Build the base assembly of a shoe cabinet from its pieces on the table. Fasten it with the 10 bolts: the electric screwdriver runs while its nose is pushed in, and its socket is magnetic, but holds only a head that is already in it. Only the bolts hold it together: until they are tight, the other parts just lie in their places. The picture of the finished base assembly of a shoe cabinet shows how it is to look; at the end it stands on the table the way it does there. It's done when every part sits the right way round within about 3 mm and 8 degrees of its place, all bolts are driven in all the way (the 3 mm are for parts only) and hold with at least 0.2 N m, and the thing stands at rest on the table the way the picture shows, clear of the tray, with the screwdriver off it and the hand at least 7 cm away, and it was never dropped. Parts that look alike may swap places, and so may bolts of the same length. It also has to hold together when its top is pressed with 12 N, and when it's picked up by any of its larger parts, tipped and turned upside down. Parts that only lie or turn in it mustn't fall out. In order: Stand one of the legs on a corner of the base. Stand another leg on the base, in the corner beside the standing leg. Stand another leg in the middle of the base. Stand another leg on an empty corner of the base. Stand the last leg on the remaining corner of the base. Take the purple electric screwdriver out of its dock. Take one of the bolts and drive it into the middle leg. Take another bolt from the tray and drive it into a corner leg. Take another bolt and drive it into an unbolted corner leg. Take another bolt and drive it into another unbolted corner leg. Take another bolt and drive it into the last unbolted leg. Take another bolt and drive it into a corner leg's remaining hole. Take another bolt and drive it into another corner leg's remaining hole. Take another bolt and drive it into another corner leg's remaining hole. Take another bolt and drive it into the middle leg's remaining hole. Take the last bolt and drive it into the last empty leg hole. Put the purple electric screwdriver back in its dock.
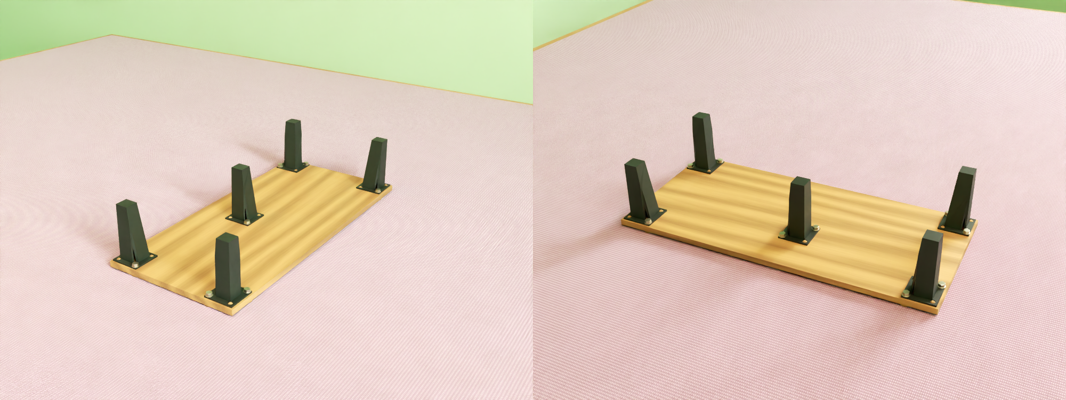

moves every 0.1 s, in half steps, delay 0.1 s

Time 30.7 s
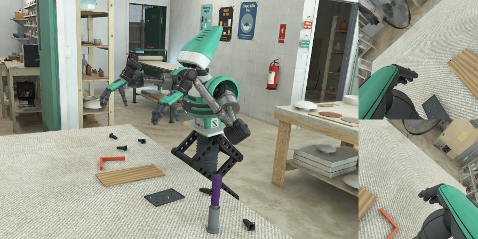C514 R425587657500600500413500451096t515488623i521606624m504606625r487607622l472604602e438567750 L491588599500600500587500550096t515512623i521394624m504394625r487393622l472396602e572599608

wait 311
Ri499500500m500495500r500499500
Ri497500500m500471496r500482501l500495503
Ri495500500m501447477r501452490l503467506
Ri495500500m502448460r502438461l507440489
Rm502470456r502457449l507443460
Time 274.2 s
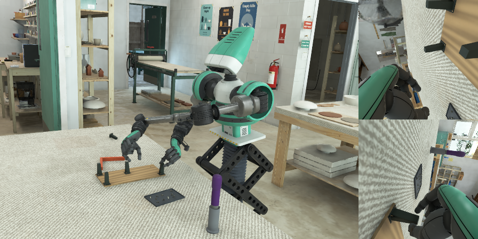C514 R490651630430557457552500415012t515528624i515566626m506543574r490541566l478539559e516636753 L457636603543558430586498551020t515477625i515429626m506456574r490460566l479461560e532583616

R512470508t500496500i500504500
R516458509t500499500i499501500
R520448511t500496500i499504500
R522444513
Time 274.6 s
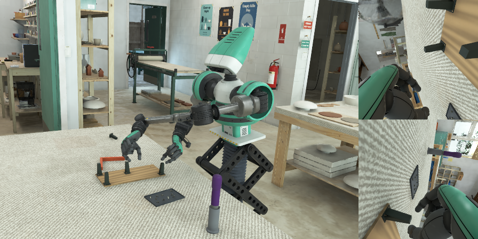C514 R493644632430557457552500415016t515525624i515569626m506544574r490541566l478539559e516636753 L457636603543558430586498551020t515477625i515429626m506456574r490460566l479461560e532583616

R518454509t500498500
R510470506
R504486502
R502494500
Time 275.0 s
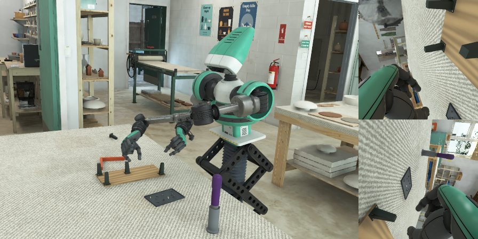C514 R496637633430557457552500415020t515523624i515571626m506544574r490541566l478539559e515636753 L457636603543558430586498551020t515477625i515429626m506456574r490460566l479461560e532583616

hold
hold
R500500500
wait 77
R496500508502498498500
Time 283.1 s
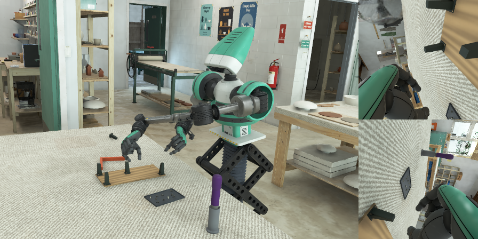C514 R497636633430557457552500415020t515523624i515571626m506544574r490541566l478539559e515636752 L457636603542558430586498551020t515477625i515429626m506456574r490460566l479461560e532583616

R487500522504494496500
R467502545508486490500
R446504572513476482500e435432578
R431506590519470475500
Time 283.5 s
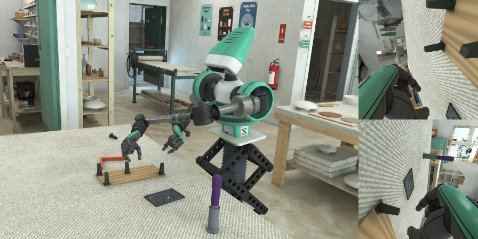C514 R491637642439564454560500420020t515523624i515571626m506544574r490541566l478539559e507628762 L457636603542558430586498551020t515477625i515429626m506456574r490460566l479461560e532583615

R425504597523468473500
R421502599525466475500e454410564
R421502605527464475500
R423504607529464475500
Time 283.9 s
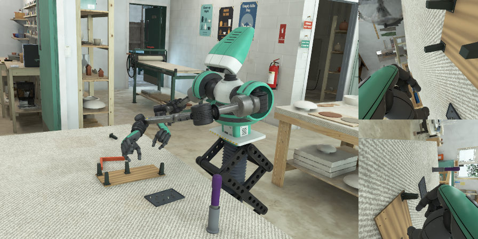C514 R476639663462581455578501437020t515523624i515571626m506544574r490541566l478539559e497610777 L457636603542558430586498551020t515477625i515429626m506456574r490460566l479461560e532583616

R421504603531464477500
R423506599533464481500
R427508596533464483500
R431508594536464485500
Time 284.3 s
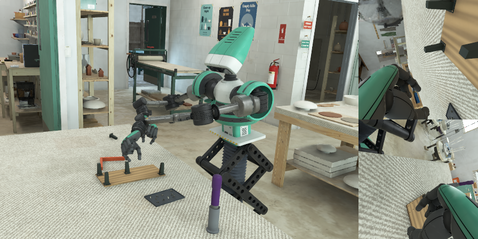C514 R464640682482592465590500456020t515523624i515571626m506544574r490541566l478539559e493605776 L457636604542558430586498551020t515477625i515429626m506456574r490460566l479461560e532583616

R433508588538462487500
R437508582538462491500e458476447
R439506578540464493500e456458451
R442506574540464497500e458448455
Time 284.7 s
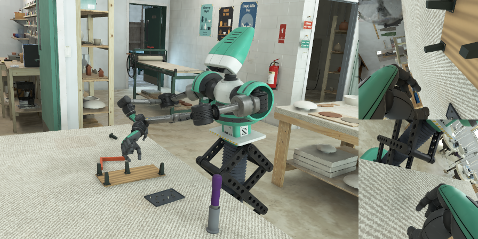C514 R451642701497599486598500481020t515523624i515571626m506544574r490541566l478539559e485601767 L457636604542558430586498551020t515477625i515429626m506456574r490460566l479461560e532583616

R448506564538464499500e461436457
R454508560536466501500e465426461
R454506560538466503500e469424459
R454506562538464505500e474436455
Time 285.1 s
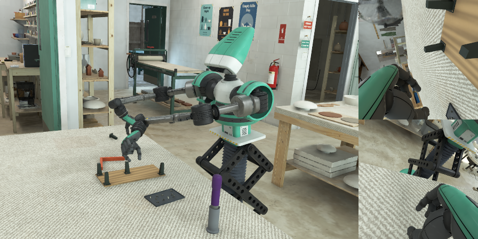C514 R439644717498599514600500509020t515523624i515571626m506544574r490541566l478539559e476585757 L457636603542558430586498551020t515477625i515429626m506456574r490460566l479461560e532583616

R452508560538464507500e483456457
R452508558536464511500
R454506558536464513500e493482470
R456504557537462515500e495478478
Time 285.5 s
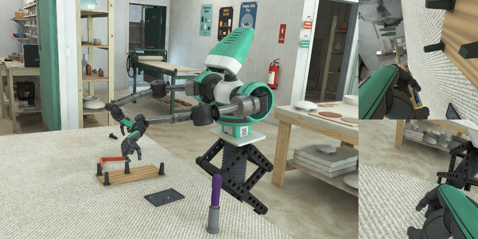C514 R430646729489593535595500531020t515523624i515571626m506544574r490541566l478539559e473579751 L457636603543558430586498551020t515477625i515429626m506456574r490460566l479461560e532584615

R458504555535462517500
R460510555533464517500
R462512555531466519500
R468514551527468519500
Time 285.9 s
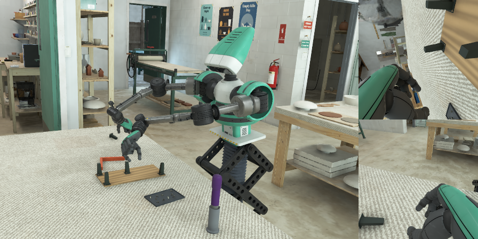C514 R419647743465579551583500556020t515523624i515571626m506544574r490541566l478539559e473577750 L457636603542558430586498551020t515477625i515429626m506456574r490460566l479461560e532583616

R479510535519476515500
R489504518510486510500
hold
R500500500502498502500
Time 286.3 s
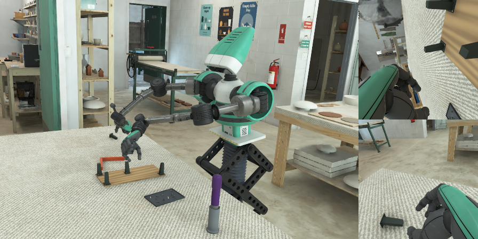C514 R416648748454571553576501566020t515523624i515571626m506544574r490541566l478539559e474577752 L457636604542558430586498551020t515477625i515429626m506456574r490460566l479461560e532583616

hold
hold
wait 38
R498502504500498500500
R496508510500494500500
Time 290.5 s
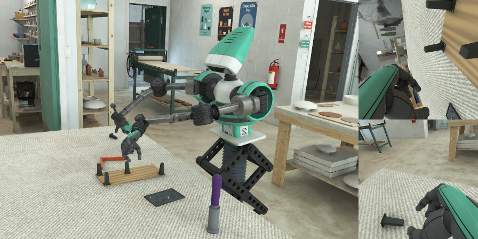C514 R416648748453571553575501566020t515523624i515571626m506544574r490541566l478539559e474577752 L457636603543558430586498551020t515477625i515429626m506456574r490460566l479461560e532583616

R493516522500490500500
R487530532500482500500e503500518
R481538541500478500500
R477542541500478500500
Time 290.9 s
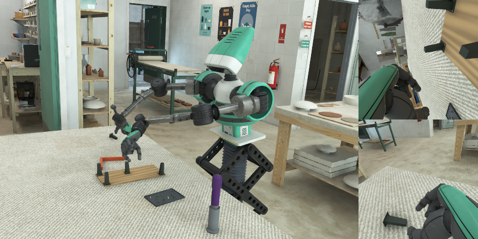C514 R413653753448571548568500573020t515523624i515571626m506544574r490541566l478539559e474577756 L457636603542558430586498551020t515477625i515429626m506456574r490460566l479461560e532583615

R479538537500482500500i500499500
R483532527500488500500
R488524514t500501500
R492518508
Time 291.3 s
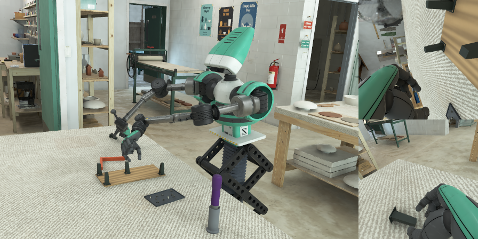C514 R409660759443571543560500580019t515523624i515571626m506544574r490541566l478539559e475580757 L457636604542558430586498551020t515477625i515429626m506456574r490460566l479461560e532583615

R494514506
hold
hold
hold
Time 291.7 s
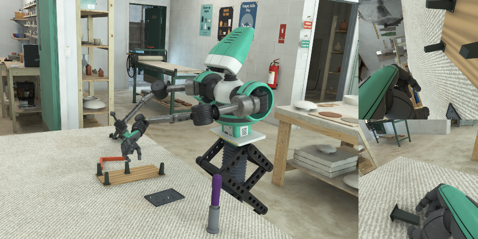C514 R408663760443571542560500580018t515523624i515571626m506544574r490541566l478539559e475582756 L457636603543558430586498551020t515477625i515429626m506456574r490460566l479461560e532583615

hold
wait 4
R502504500
R502508500
R500510500
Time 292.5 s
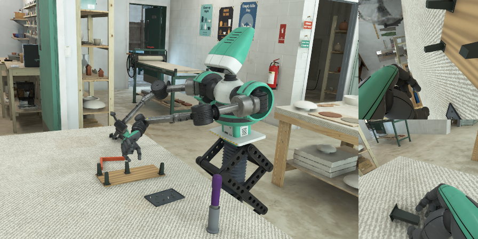C514 R408663760443571542560500580018t515523624i515571626m506544574r490541566l478539559e475582756 L457636603542558430586498551020t515477625i515429626m506456574r490460566l479461560e532583615

R500498500
hold
Ri500500499
hold
